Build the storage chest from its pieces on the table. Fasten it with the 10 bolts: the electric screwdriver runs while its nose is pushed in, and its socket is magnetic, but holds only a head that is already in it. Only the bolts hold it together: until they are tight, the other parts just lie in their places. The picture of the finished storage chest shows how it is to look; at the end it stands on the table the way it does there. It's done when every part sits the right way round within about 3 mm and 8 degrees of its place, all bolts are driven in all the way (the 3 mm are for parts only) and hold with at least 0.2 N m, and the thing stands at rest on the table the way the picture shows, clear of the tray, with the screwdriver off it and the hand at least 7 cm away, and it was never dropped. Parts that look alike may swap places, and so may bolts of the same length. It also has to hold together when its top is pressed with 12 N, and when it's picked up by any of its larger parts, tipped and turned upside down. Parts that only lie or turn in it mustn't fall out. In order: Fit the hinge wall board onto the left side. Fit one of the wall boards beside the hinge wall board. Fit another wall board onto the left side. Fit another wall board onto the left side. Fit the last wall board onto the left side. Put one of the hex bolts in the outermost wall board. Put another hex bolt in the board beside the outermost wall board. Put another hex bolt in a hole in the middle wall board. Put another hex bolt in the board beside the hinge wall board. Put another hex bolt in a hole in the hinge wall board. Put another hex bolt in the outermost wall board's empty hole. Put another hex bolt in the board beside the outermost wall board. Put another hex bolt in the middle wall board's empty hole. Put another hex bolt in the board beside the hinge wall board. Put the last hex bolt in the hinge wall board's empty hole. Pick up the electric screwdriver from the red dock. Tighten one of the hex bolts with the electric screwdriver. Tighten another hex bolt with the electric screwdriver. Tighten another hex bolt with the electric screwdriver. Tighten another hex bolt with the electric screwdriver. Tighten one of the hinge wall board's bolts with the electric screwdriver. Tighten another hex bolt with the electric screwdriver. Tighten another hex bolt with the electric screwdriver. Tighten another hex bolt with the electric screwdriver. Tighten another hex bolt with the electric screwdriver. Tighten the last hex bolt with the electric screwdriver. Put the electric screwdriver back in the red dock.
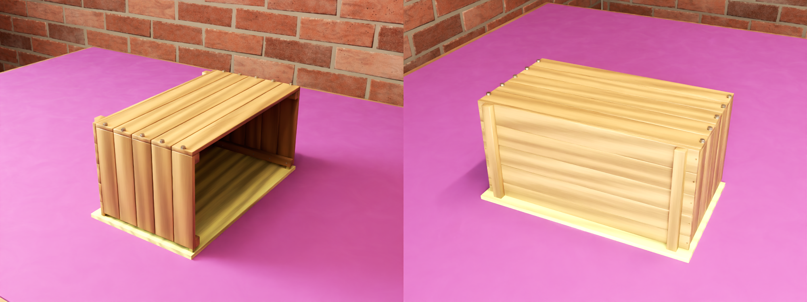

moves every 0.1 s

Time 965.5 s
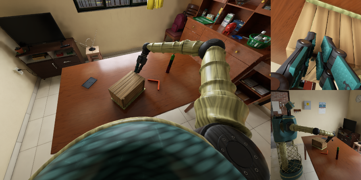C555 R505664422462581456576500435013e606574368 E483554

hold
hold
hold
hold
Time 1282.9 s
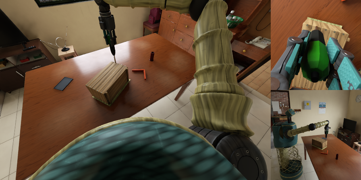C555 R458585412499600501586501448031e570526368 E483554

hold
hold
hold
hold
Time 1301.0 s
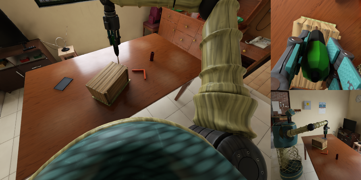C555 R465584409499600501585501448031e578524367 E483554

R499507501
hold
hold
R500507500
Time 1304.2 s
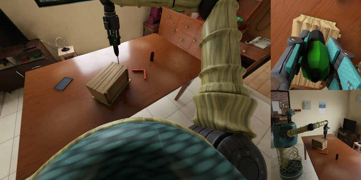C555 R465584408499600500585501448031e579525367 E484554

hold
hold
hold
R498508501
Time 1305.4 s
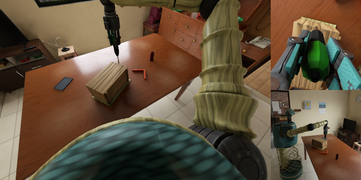C555 R465584409499600502585502448031e578524366 E483554

R497490501e498500500
R499486502
R501490500
hold
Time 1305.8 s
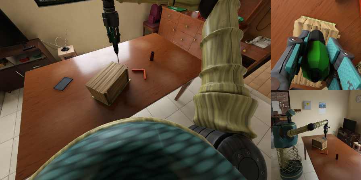C555 R465580409499600501585501448031e578523365 E483554

hold
hold
hold
hold
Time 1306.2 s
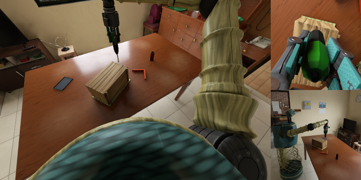C555 R465580409499600500585501448031e578523366 E483554

hold
R500499501
R501499504
R501499505
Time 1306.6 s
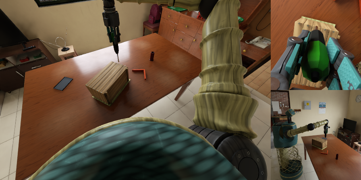C555 R466580410499600500585501448031e578523366 E483554

R501498504
R501498502
hold
hold
hold
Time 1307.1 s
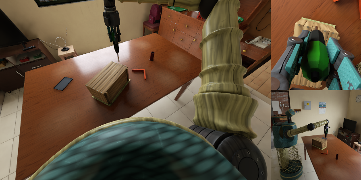C555 R466580411499600500585501448031e578523366 E483554

hold
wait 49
R499500498
R498501495
R498502494
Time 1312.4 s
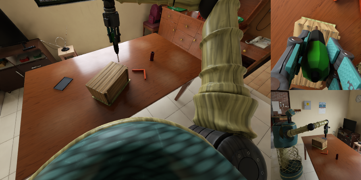C555 R465581410499600501585501448031e578523366 E483554

R499501494
R500501496
R500502498
R499502499
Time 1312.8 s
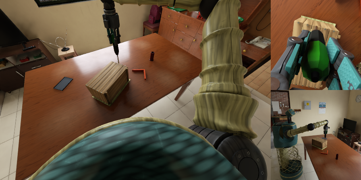C555 R465582409499600500585501448031e578523366 E483554

R499503500
R500504499e501505502
R501505499
R501507499
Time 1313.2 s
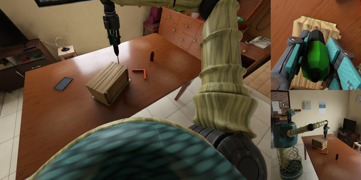C555 R465584409499600501585501448031e579525366 E483554

R500506500
hold
R499503500
hold
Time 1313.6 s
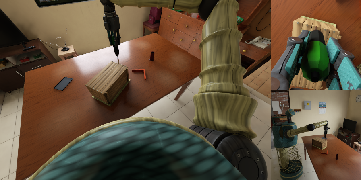C555 R465584409499600501585501448031e579525366 E484554

hold
hold
hold
hold
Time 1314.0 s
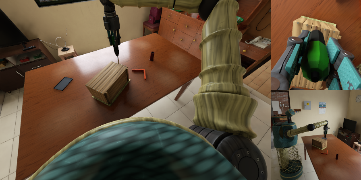C555 R465584409499600501585501448031e579525366 E483554

hold
R500504500
R500505500
hold
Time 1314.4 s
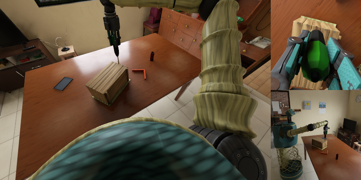C555 R465585409499600501585501448031e579525366 E483554

hold
R499504500
hold
R499504500
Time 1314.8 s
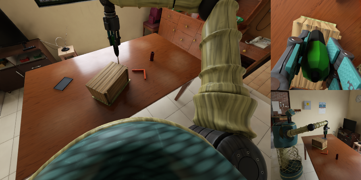C555 R465585409499600501585501448031e578525366 E483554

hold
hold
hold
hold
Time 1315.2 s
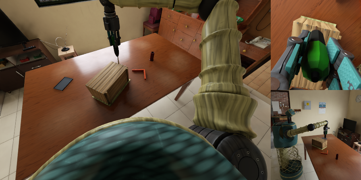C555 R465585409499600501585501448031e578525366 E483554

hold
R500504500
hold
R500504500
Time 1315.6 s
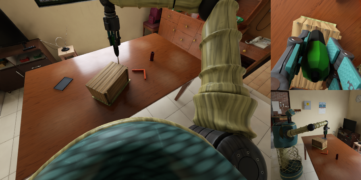C555 R465585409499600501585501448031e579525366 E483554

hold
R500504500
hold
hold
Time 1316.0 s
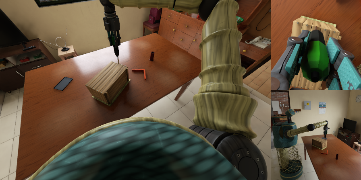C555 R465585409499600501586501448031e579525367 E483554

R500504500
R500505500
hold
hold
hold
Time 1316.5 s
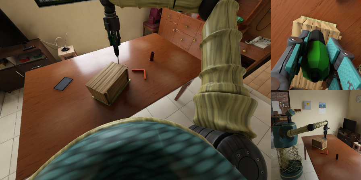C555 R465585409499600501585502448031e579525367 E483554

hold
hold
hold
hold
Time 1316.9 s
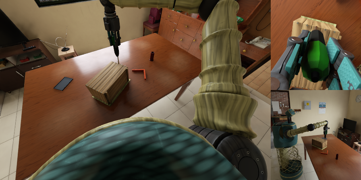C555 R465585409499600501585502448031e579525367 E483554

hold
hold
hold
hold
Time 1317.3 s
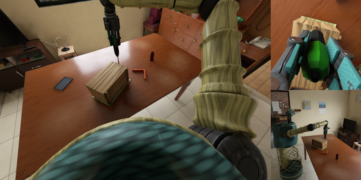C555 R465585409499600501585502448031e579525367 E483554

hold
hold
hold
hold
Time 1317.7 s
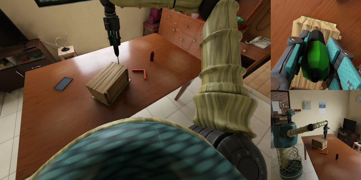C555 R465585409499600501585502448031e579525367 E483554

hold
R500498500
R500485499e499495499
R500481499
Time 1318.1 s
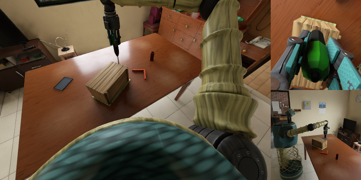C555 R466583408499600501585501448031e579524366 E483554

hold
R499495499
hold
hold
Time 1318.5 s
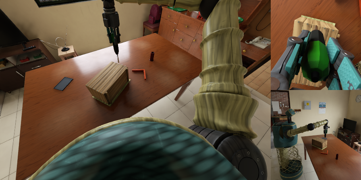C555 R466581408499600500585501448031e579523366 E483554

hold
hold
hold
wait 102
R500498499
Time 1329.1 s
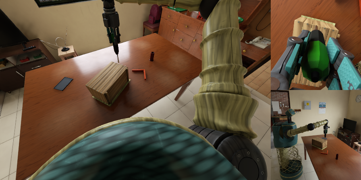C555 R465581408499600500585501448031e579523366 E483554

R503499497
R508499494
R513500492
R516501492
